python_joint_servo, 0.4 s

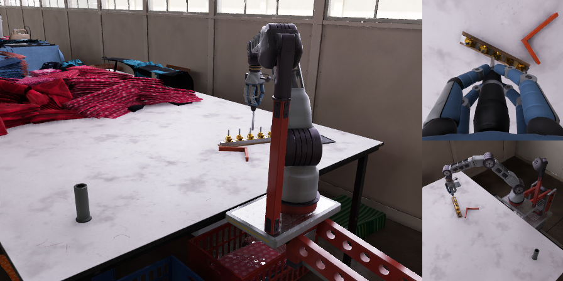R joints 35 37 71 0 72 -132, 854 -379 206, 0 -1 -100, -12 99 -1, 5, tips 19 -11 146, 18 10 145, -18 10 145, -18 -12 146. Torso joints 297. Base. Camera -368 975 635, 71 -63 -33, -66 -75 2
arm.servo_j([0.609, 0.646, 1.231, -0.005, 1.256, -2.295])
arm.gripper.move(0.005)
arm.move_thumb(0.019, -0.011, 0.146)
arm.move_index(0.018, 0.010, 0.145)
arm.move_middle(-0.018, 0.010, 0.145)
arm.move_ring(-0.018, -0.012, 0.146)
torso.move(0.297)
base.move(0.000, 0.000, 0.000)

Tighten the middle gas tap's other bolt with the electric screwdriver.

arm.servo_j([0.608, 0.645, 1.243, -0.005, 1.243, -2.294])
arm.gripper.move(0.000)
arm.move_thumb(0.016, 0.005, 0.138)
arm.move_index(0.026, -0.012, 0.133)
arm.move_middle(-0.010, -0.013, 0.133)
arm.move_ring(-0.010, 0.012, 0.133)
